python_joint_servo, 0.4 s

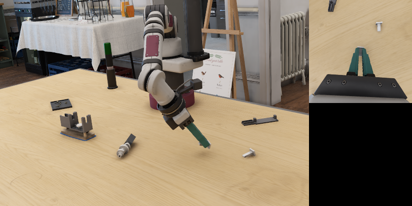R joints -43 71 51 -1 97 35, 268 402 40, -56 13 -82, 47 86 -18, 9. Camera 1064 1154 505, -62 -73 -30, -74 66 -9
arm.servo_j([-0.743, 1.236, 0.886, -0.014, 1.698, 0.603])
arm.gripper.move(0.009)

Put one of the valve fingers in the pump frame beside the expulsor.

arm.servo_j([-0.586, 1.336, 0.934, 0.251, 1.853, 0.200])
arm.gripper.move(0.000)
